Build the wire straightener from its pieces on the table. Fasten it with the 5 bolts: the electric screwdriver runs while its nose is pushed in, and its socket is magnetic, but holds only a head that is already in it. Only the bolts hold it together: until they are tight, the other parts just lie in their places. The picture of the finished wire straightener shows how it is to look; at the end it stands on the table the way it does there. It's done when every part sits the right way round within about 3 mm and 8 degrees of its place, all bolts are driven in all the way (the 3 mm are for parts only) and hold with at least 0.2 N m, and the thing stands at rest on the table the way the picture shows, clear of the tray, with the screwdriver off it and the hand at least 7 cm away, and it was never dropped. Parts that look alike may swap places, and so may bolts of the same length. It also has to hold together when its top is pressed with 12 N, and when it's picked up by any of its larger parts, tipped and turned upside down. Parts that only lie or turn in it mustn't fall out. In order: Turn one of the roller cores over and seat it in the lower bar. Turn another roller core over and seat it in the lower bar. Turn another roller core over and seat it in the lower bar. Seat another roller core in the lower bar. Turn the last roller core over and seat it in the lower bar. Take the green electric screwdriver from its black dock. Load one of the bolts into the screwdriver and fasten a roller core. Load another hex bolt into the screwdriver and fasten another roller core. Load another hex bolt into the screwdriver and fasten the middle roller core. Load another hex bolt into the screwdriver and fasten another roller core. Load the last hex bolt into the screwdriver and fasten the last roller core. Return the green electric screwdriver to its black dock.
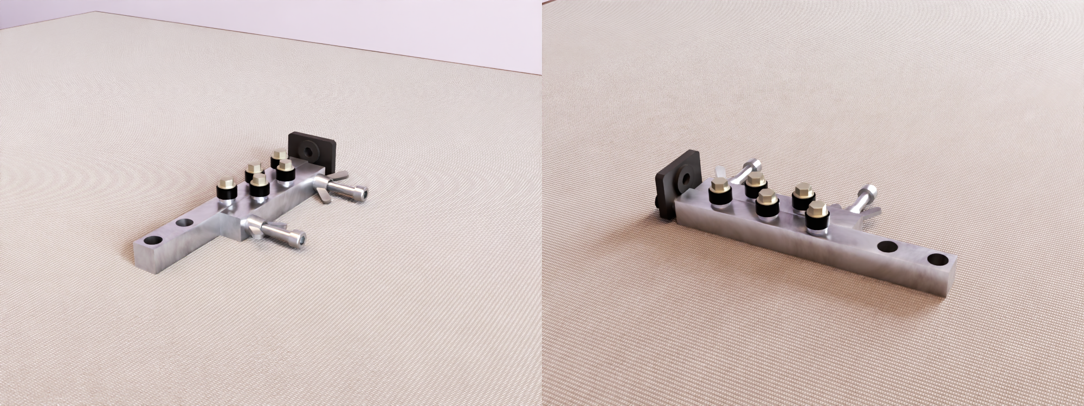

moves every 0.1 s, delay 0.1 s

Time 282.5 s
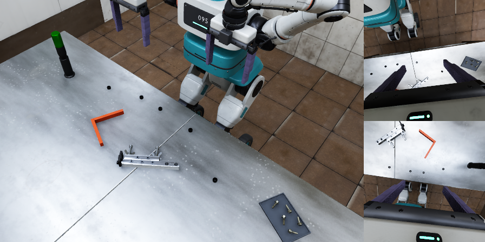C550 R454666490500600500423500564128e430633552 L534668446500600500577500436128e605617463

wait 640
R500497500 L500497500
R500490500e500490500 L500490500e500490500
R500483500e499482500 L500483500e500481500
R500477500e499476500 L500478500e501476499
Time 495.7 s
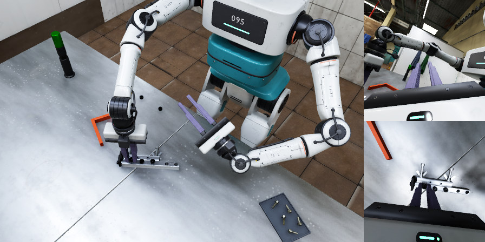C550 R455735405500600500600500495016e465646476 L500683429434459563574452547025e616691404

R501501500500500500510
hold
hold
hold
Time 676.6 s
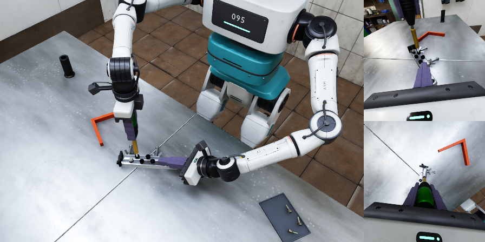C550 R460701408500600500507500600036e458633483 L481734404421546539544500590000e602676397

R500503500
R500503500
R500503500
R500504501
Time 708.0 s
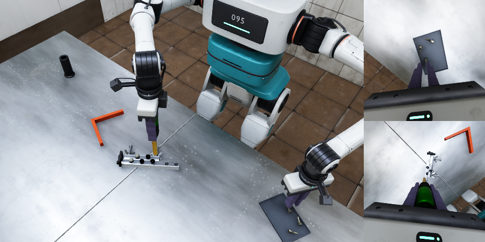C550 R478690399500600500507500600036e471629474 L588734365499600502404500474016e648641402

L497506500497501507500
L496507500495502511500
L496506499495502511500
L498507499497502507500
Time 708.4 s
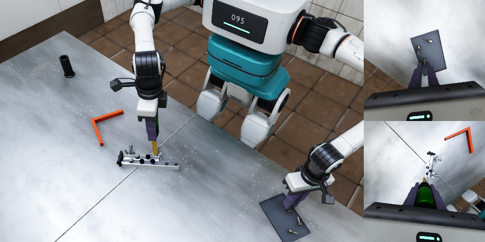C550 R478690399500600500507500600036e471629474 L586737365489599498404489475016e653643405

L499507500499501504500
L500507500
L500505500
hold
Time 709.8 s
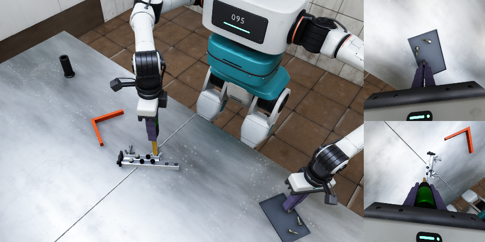C550 R478690399500600500507500600036e471629474 L586740365482598496404481477004e655645407

L496502501500500500511
hold
L500502500
hold
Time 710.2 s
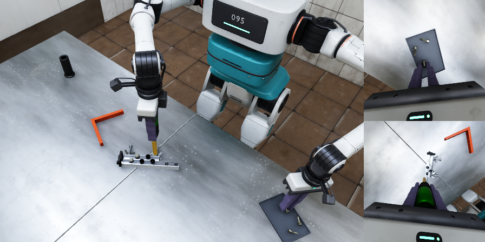C550 R478690399500600500507500600036e471629474 L584740365482598495404481477015e654645407

hold
hold
hold
hold
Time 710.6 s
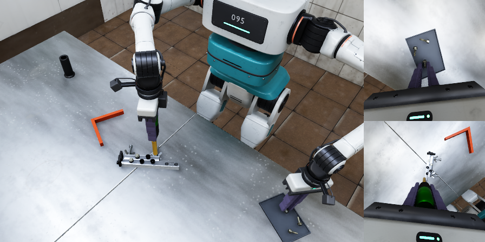C550 R478690399500600500507500600036e471629474 L584740365482598496404481477015e654645406

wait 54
L500500501501500498500
L499501501501501497500
L500501501501502494500
L501502501502503490500
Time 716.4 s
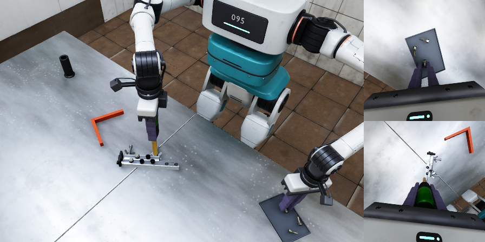C550 R478690399500600500507500600036e471629474 L584740365485599497404485478015e653645405

L501502500503503490500
L500501500502502491500
L500501500501501494500
L499501500
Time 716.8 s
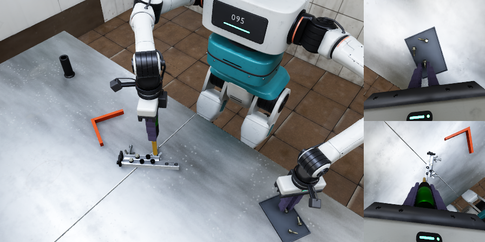C550 R478690399500600500507500600036e471629474 L584741365499600500402499482015e645643400

L498501500
L497502500500501500500e499504499
hold
L498502500500500500485
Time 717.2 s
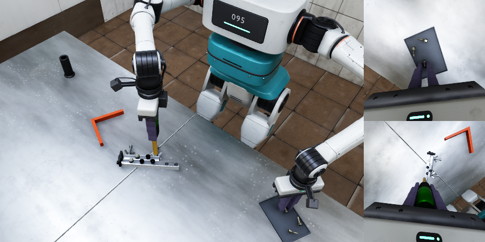C550 R478690399500600500507500600036e471629474 L584741365500600501402501482015e643643399

hold
hold
hold
hold
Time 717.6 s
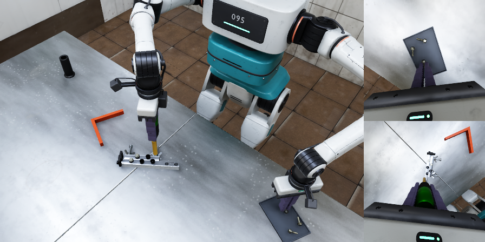C550 R478690399500600500507500600036e471629474 L583741365500600501402501482005e643644399

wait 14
L501501501
L501495500
L501487501501501500500
L497477501500504501500
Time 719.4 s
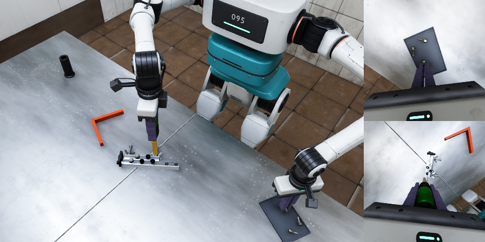C550 R478690399500600500507500600036e471629474 L583740365500600501402501482004e643643399

L493471503500507500500
L487472505500514500500
L480477507500522500500
L474485508500527500500
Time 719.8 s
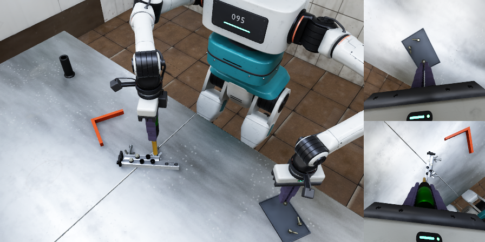C550 R478690399500600500507500600036e471629474 L579728366500600501400500499004e644641400

L469492509500530500500
L467498510499531500500
L467501510498531502500e478495492
L468503510497531503500
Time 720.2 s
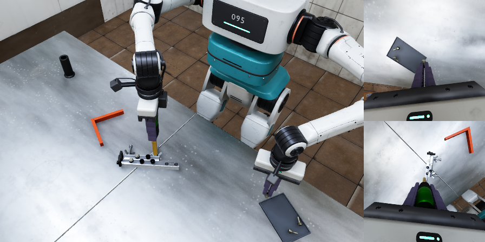C550 R478690399500600500507500600036e471629474 L565725370500600499410500544004e635639396

L467503509495531504500
L465503508494530506500
L465503507494529508500
L464502508494528511500
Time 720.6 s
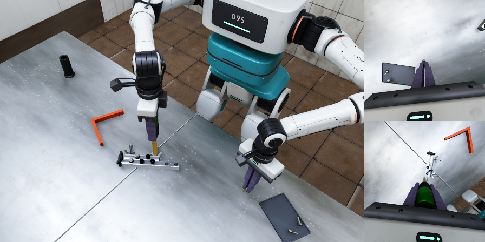C550 R478690399500600500507500600036e471629474 L551727374492599494439500580004e628638394

L462501510494527514500
L462500511494525517500
L462500511495524519500e508509501
Re500499501 L461499512496523522500
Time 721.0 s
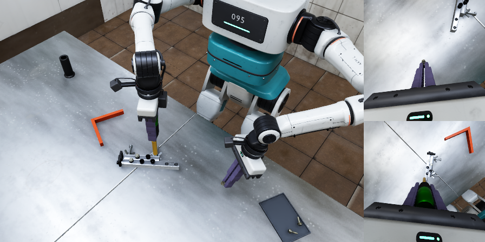C550 R478690399500600500507500600036e471629474 L534727378468594493476499597004e627642393

L461499513498521524500e507516502
L462500515500520525500
L461498514502519525500
L464499512503516525500
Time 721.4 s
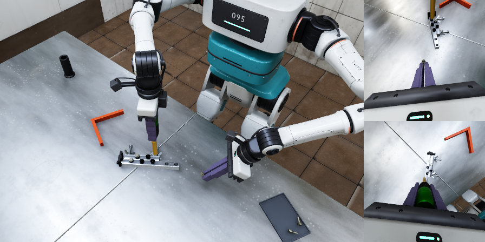C550 R478690399500600500507500600036e471628474 L517727385437577507509499600004e629648394

L465497511504514525500
L466496512506514526500
L466495514508514527500
L467495514508512525500
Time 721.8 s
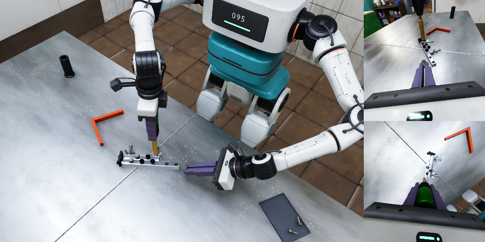C550 R478690399500600500507500600036e471628474 L501726390417547529532499595004e625668396

L468496514508510521500
L469497515506506514500
L470499515503503507500
L475500512500501503500
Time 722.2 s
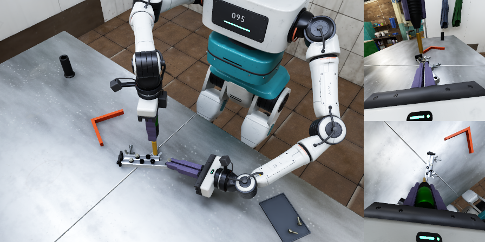C550 R478690399500600500507500600036e471628474 L487724396412520543544499590004e610687403

L482501508
L490500504
hold
hold
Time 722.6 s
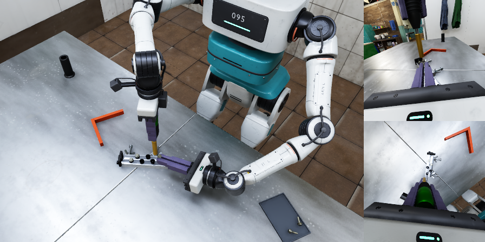C550 R478690399500600500507500600036e471628474 L480724399412519544545500590004e603689404

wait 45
L499500500
L495501501
L492499501
L492496501
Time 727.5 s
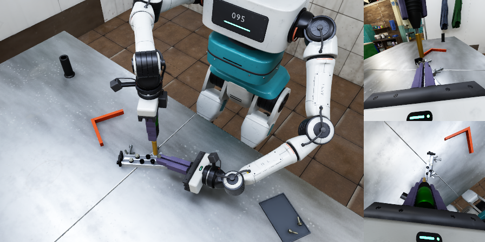C550 R478690399500600500507500600036e471628474 L479724399412519544545500589004e602689404

L495492501
L498492500
L500493499
L500492500
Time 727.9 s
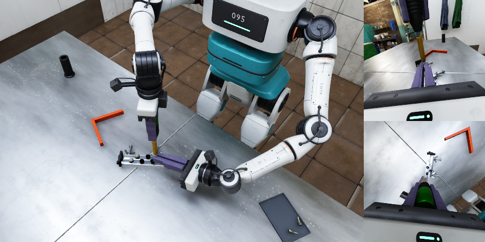C550 R478690399500600500507500600036e471628474 L477722400412519544545500589004e600688404

L499494500
L498495500
hold
R501501501 L500496499
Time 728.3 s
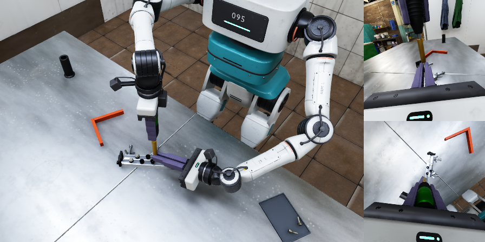C550 R478689399500600500507500600036e471628474 L476720400412519544545500589004e601687403

L501496499
L501497501
hold
L499500501
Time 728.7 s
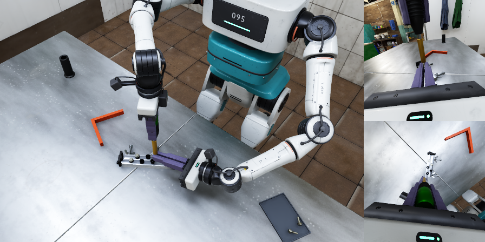C550 R478689399500600499507501600036e471628474 L477720400412519544545501589004e601687403

L499501500
hold
hold
hold
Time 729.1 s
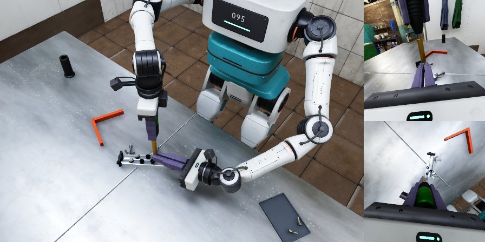C550 R478689399499600500507500600036e471628474 L476721400412519544545500589004e600687403

hold
hold
hold
L500499499
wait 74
L500499500501500500515
hold
hold
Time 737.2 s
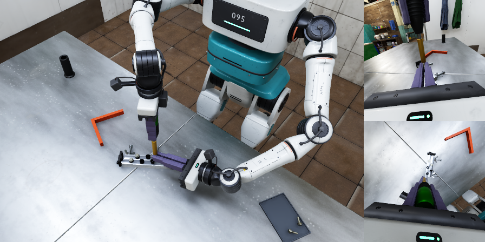C550 R478689399499600499507501600036e470628474 L477721400412519544545500589004e600687403

hold
L500501501
hold
L502501500
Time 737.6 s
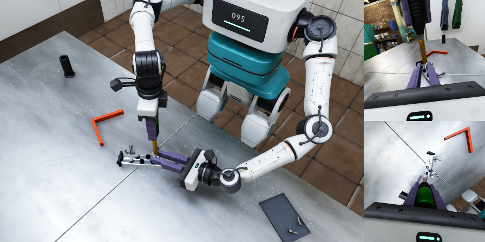C550 R478690400500600500507500600036e471628474 L476720399412519544545500589019e600687403

L505503499
R497498501 L507505497
R492498502 L508506496
R484498505 L509505498499500500480
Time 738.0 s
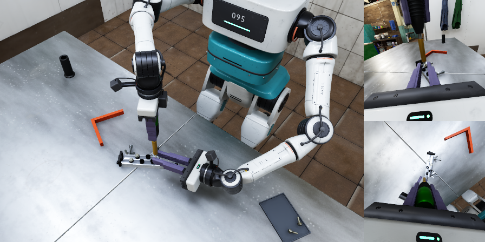C550 R478690399500600500507500600036e470628474 L478721399412519544545500589019e601688403

R475501508 L508505502499500499500
R471507510 L506504504498500496500
R476515508 L502504507497500492500
R484520505 L499504508495500489500
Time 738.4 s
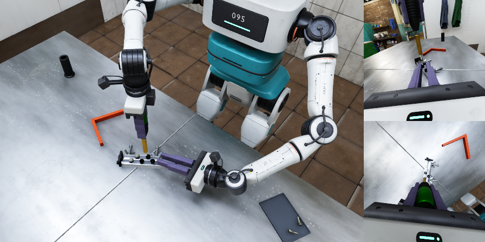C550 R468691402500600500507500600036e465629478 L481724399413522543545500590005e604688403

R494517503 L499506509494500487500e501476485
R500511501 L499507508494500488500
R501504500 L500508506495500490500
L500509504497500493500
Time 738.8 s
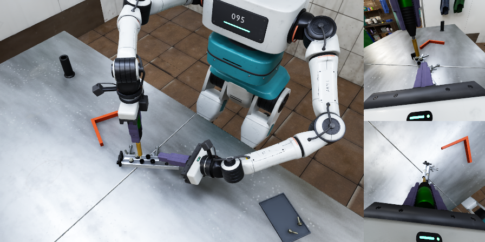C550 R464699404500600500507500600036e462633479 L481726403418540541544500590000e605679398

L500510502
L500510501500500499500
L500510501
L500510501
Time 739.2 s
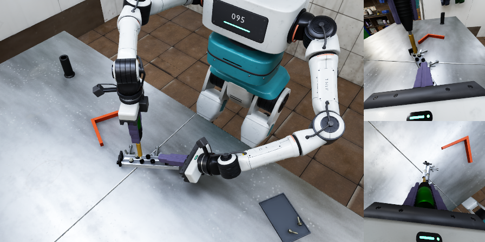C550 R464699404500600500507500600036e462633479 L481731404421546539544499590000e604677397

L500509500
L500506500
L500503500
hold
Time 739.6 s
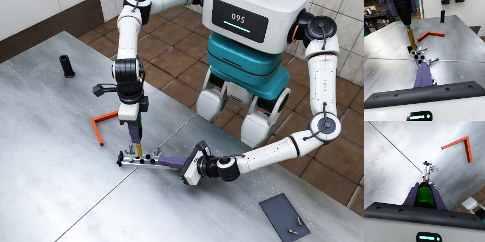C550 R464699404500600500507500600036e462633479 L481734404421546540544499590000e603679398

hold
R500499500
hold
hold
L501501500
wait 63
R501500499
R502502497
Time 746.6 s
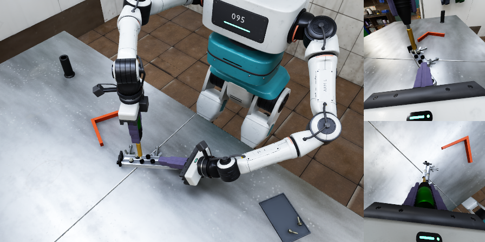C550 R464699404500600500507500600036e462633479 L481734404420546540544499590000e603680398

R502503497
hold
R500500500
hold
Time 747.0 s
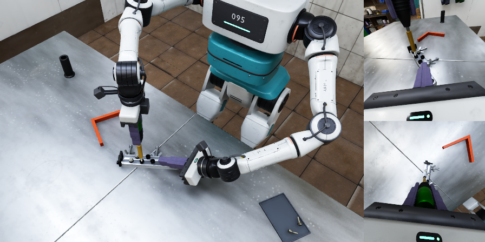C550 R464701403500600500507500600036e463634478 L481734404421546540544499590000e603680398

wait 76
R500501500
R501503500
R500503500
R500503501
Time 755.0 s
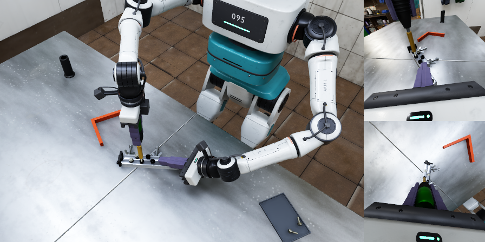C550 R464702403500600500507500600036e463634478 L481734404421546540544499590000e603680398

R500503501
R500504501
R500504501
R500504500
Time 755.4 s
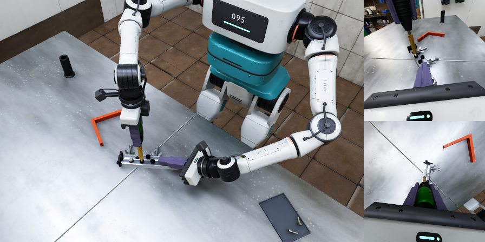C550 R464704403500600500507500600036e462635479 L481734404421546540544499590000e603680398

R500503500
R500503500
R500504500
R500499500 L500500500
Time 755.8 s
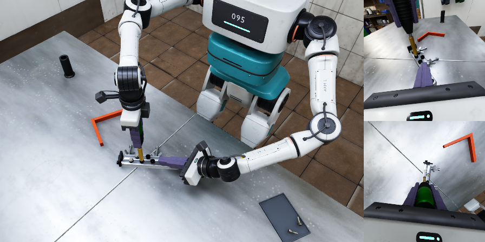C550 R464705403500600500507500600036e462636479 L481734404421546539544499590000e603680398

hold
hold
hold
hold
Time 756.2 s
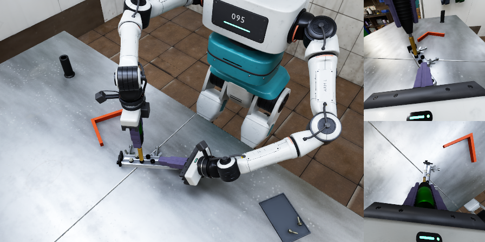C550 R464705404500600500507500600036e462636479 L481734404421546540544499590000e603680398

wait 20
R500501500 L500502500
R500503500 L500505500
R500505500 L500507500
R499508500 L501510500
R499508500 L501511500
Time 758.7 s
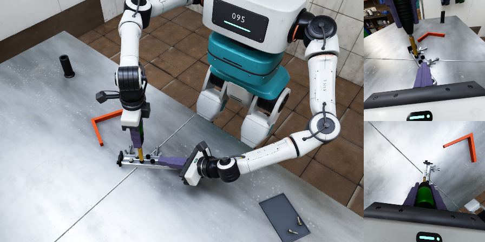C550 R464706404500600500507500600036e462636479 L480734404420545540544499590000e602680399

R499508499
R500508499
hold
R500508500
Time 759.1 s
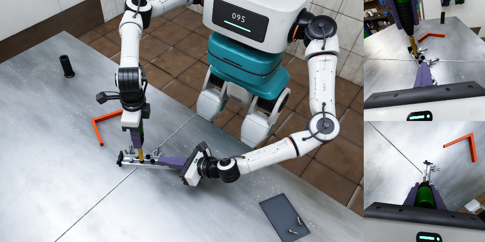C550 R465706404499600500507500600036e462637478 L480734404420544540544500590000e602681399

hold
R500509499
R499509499
R499509499
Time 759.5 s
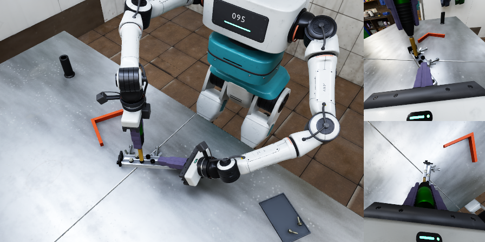C550 R465707404499600500507500600036e462637479 L480734404420544540544500590000e602681399

R500509499
R500509499
hold
R499510500
